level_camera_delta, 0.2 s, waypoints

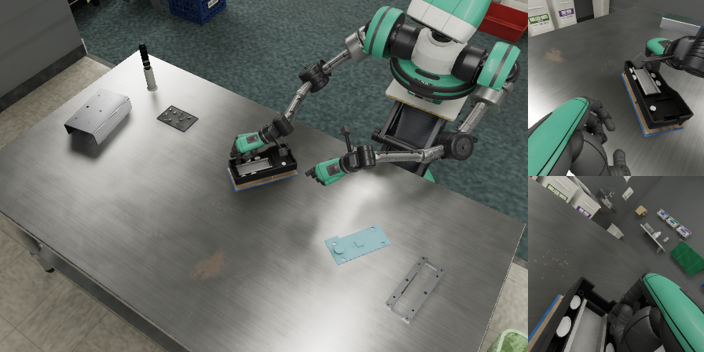R -99 1283 1118, -36 93 0, -90 -35 -27, 0, tips 21 44 80, 17 48 125, 6 43 74, -10 40 66, -22 39 60. L 185 1226 1035, -12 79 60, 91 -15 38, 16, tips 17 -25 107, 17 -69 108, 6 -43 74, -9 -40 66, -22 -39 60. Base. Camera 1349, 0 77 63, 100 1 0

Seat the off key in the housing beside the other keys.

R501498498t500500500i500500500m499500500r500500500l500500500 L500500500500500500499t500500500i500501500m500500499r500501500l501500500 B500500500
